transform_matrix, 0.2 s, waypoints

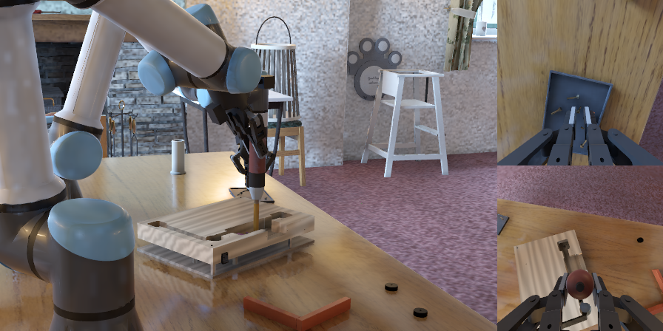R 423 -72 239, 46 9 -88, 19 -98 0, 33. L 587 407 40, -1 -1 -100, 100 10 -1, 11. Camera -56 -1439 525, 32 92 -22, 95 -32 2
right matrix: 0.867 0.190 0.460 0.423 0.169 -0.982 0.089 -0.072 0.469 0.001 -0.883 0.239; gripper: 0.033
left matrix: -0.098 0.995 -0.009 0.587 0.995 0.098 -0.008 0.407 -0.007 -0.009 -1.000 0.040; gripper: 0.011

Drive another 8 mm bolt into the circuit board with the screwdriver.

right matrix: 0.867 0.190 0.460 0.423 0.168 -0.982 0.090 -0.072 0.468 -0.001 -0.883 0.234; gripper: 0.023
left matrix: -0.099 0.995 -0.009 0.587 0.995 0.099 -0.008 0.407 -0.007 -0.010 -1.000 0.040
